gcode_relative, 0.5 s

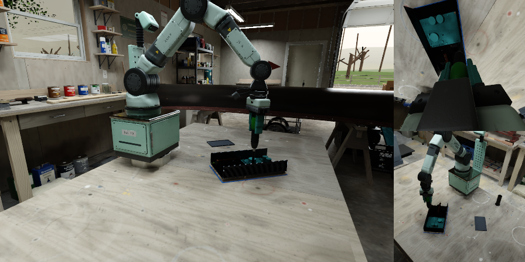R 483 45 206, 0 0 -100, 63 -77 0, 36. Camera 613 -800 418, -40 88 -26, 91 42 1

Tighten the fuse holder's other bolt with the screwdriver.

G91 G1 X-0.4 Y-0.1 Z-5.9 A0.0 B0.0 C0.0 S0.9
